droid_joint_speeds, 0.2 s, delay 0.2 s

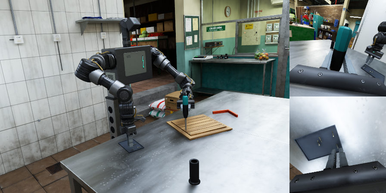R joints 93 48 -126 92 -56 1 -118, 508 -415 43, 0 0 -100, 95 -32 0, 10. L joints 46 20 -75 86 9 -2 -130, 626 -63 170, 57 -82 0, -82 -57 0, 32. Torso joints 735. Base. Camera 1369 -1083 588, -71 66 -25, 69 72 -7

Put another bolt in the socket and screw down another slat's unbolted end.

[0.01, 0.01, 0.00, 0.01, 0.00, -0.01, 0.00, 0.91, 0.00, 0.00, 0.00, 0.01, 0.00, -0.01, 0.00, 1.00, -0.001, 0.000, 0.000, 0.00]
